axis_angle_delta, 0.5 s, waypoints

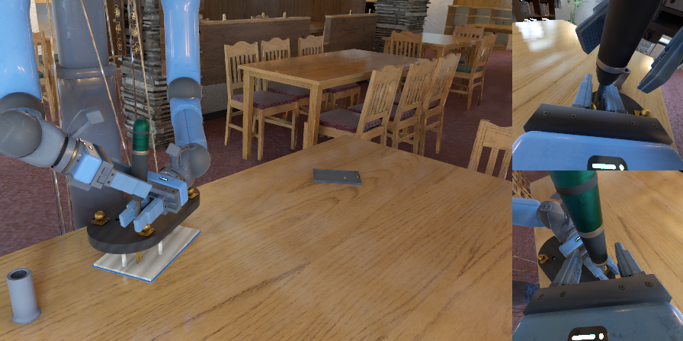R 519 -107 212, 11 84 -53, 99 -14 -1, 62. L 532 -127 142, 47 -85 -22, -86 -50 8, 23. Base. Camera 1291 -404 573, -74 55 -38, 58 81 3

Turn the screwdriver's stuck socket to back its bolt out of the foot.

right position: -0.1 0.0 0.1; rotation: -0.68 -0.74 0.02 1.0
left position: -1.2 -0.6 -0.2; rotation: -0.02 -0.10 -0.99 32.5
base: 0.0 0.0 0.0
